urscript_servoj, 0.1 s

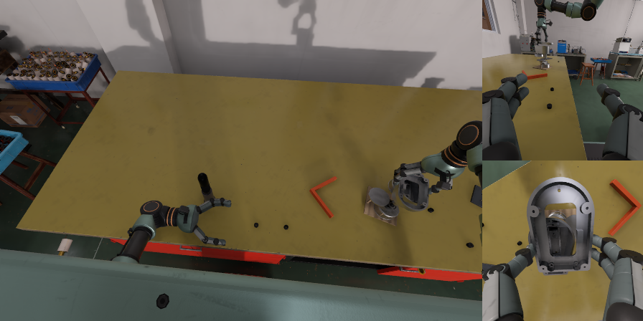R joints 17 43 81 42 -101 -76, 476 -512 209, -1 1 -100, 34 94 1, 79, tips 0 -48 146, 12 48 146, -12 48 146. L joints -8 10 70 99 -94 -27, 322 81 138, 0 -100 0, -100 0 0, 108, tips 0 63 146, 12 -62 147, -12 -62 147. Torso joints 836. Base. Camera 122 5 824, 54 5 -84, 10 -100 0
servoj([0.2939, 0.7589, 1.4089, 0.7370, -1.7584, -1.3337]) # right
rq_move(95) # right
set_thumb([0.000, -0.048, 0.146]) # right
set_index([0.012, 0.048, 0.146]) # right
set_middle([-0.012, 0.048, 0.146]) # right
servoj([-0.1411, 0.1725, 1.2299, 1.7325, -1.6321, -0.4772]) # left
rq_move(37) # left
set_thumb([0.000, 0.063, 0.146]) # left
set_index([0.012, -0.062, 0.147]) # left
set_middle([-0.012, -0.062, 0.147]) # left
set_torso([0.836])
set_base([0.000, 0.000, 0.0000])

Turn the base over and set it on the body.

servoj([0.2235, 0.8278, 1.4426, 0.8144, -1.7262, -1.3240]) # right
rq_move(124) # right
set_thumb([0.000, -0.024, 0.143]) # right
set_index([0.012, 0.030, 0.145]) # right
set_middle([-0.012, 0.030, 0.145]) # right
servoj([-0.1395, 0.1726, 1.2278, 1.7326, -1.6323, -0.4774]) # left
rq_move(35) # left
set_thumb([0.000, 0.064, 0.145]) # left
set_index([0.012, -0.063, 0.147]) # left
set_middle([-0.012, -0.063, 0.147]) # left
